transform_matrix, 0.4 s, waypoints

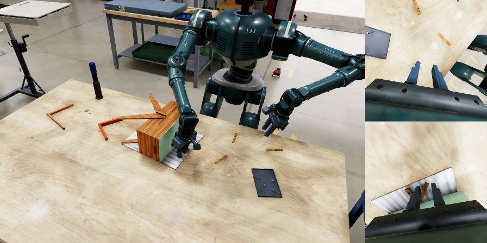R 565 -76 36, -6 -16 -99, 95 -31 -1, 27. L 350 246 125, -3 -31 -95, -88 -44 18, 30. Base. Camera 1321 270 860, -72 -33 -61, -42 91 1
right matrix: 0.302 0.951 -0.058 0.565 0.939 -0.308 -0.156 -0.076 -0.166 -0.008 -0.986 0.036; gripper: 0.027
left matrix: 0.471 -0.882 -0.033 0.350 -0.843 -0.438 -0.314 0.246 0.262 0.176 -0.949 0.125; gripper: 0.030
base: 0.000 0.000 0.000

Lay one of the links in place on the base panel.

right matrix: 0.615 0.778 -0.129 0.558 0.764 -0.628 -0.144 -0.078 -0.193 -0.010 -0.981 0.043
left matrix: 0.471 -0.882 -0.034 0.350 -0.843 -0.438 -0.314 0.246 0.262 0.176 -0.949 0.125
